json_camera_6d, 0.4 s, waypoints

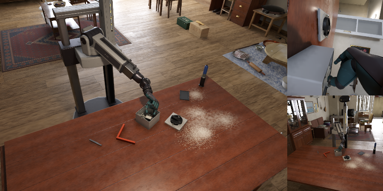R 51 118 1478, -32 91 -27, 89 18 -42, 23, tips 15 18 122, 15 77 123, 7 36 86, -8 31 78, -18 32 70. Base. Camera 1919, 3 -75 -66
{"arm": {"position": [0.051, 0.118, 1.478], "rotation": [0.331, 0.375, 0.866, 0.889, 0.183, -0.419], "gripper": 0.023, "thumb": [0.015, 0.018, 0.122], "index": [0.015, 0.077, 0.123], "middle": [0.007, 0.036, 0.086], "ring": [-0.008, 0.031, 0.078], "little": [-0.018, 0.032, 0.070]}, "base": [0.000, 0.000, 0.000]}

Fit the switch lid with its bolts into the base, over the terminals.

{"arm": {"position": [0.038, 0.149, 1.481], "rotation": [0.325, 0.371, 0.870, 0.883, 0.210, -0.420], "gripper": 0.023, "thumb": [0.015, 0.018, 0.122], "index": [0.014, 0.077, 0.123], "middle": [0.007, 0.036, 0.086], "ring": [-0.008, 0.031, 0.078], "little": [-0.018, 0.032, 0.071]}, "base": [0.000, 0.000, 0.000]}
